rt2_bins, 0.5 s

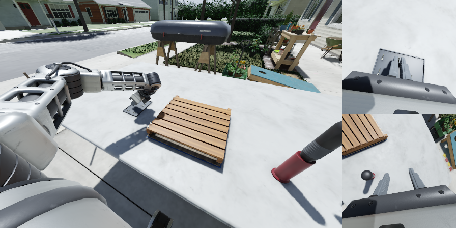R 490 -245 301, 56 26 -79, 82 -31 48, 52. L 489 470 33, -3 68 -73, 100 4 0, 6. Base. Head 28 40. Camera 115 40 400, 68 36 -64, 47 -88 0

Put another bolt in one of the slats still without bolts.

0 128 128 128 128 128 128 134 119 96 141 64 126 128 254 128 128 128 128 128
